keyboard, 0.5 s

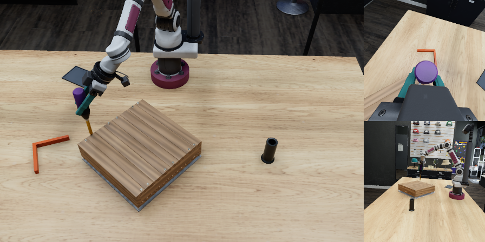R -338 837 822, -61 78 -13, -22 0 98, 36. Camera 1080, -1 74 67, 100 1 0

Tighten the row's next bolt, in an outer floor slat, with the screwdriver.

> a1 f7 s1 x35
